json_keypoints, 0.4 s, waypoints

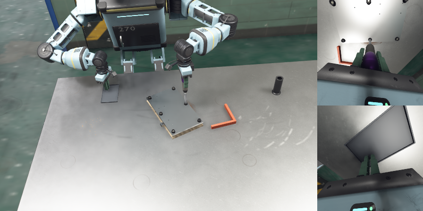R 303 -200 15, 0 0 -100, 93 -37 0, 6. L 504 246 185, 0 0 -100, -99 -17 0, 34. Base. Camera 1749 168 1287, -70 -4 -71, 2 100 -8
{"right": {"points": [303.1, -199.7, 135.1, 291.0, -195.0, 15.1, 315.2, -204.7, 15.1]}, "left": {"points": [503.5, 245.8, 305.0, 477.3, 241.6, 184.9, 530.7, 250.6, 185.2]}, "base": [0.0, 0.0, 0.000]}

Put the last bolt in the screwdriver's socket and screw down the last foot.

{"right": {"points": [306.8, -188.5, 136.3, 295.5, -184.1, 16.3, 318.2, -193.2, 16.4]}, "left": {"points": [503.8, 245.9, 300.7, 493.8, 244.9, 180.7, 513.8, 248.2, 180.7]}}
